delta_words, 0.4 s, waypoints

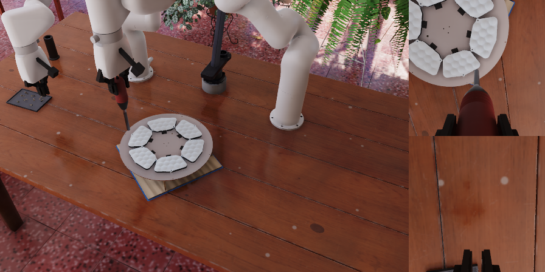R -582 881 1135, 9 99 -13, -48 -7 -88, 8. L -251 702 929, 2 100 -2, -59 -1 -80, 36. Camera 1015, 0 70 71, 100 0 0

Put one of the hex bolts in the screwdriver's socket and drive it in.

R left 99 down 72 away 60 tipaway 15 ccw 2 tipleft 22 open 1 L up 1 close 36
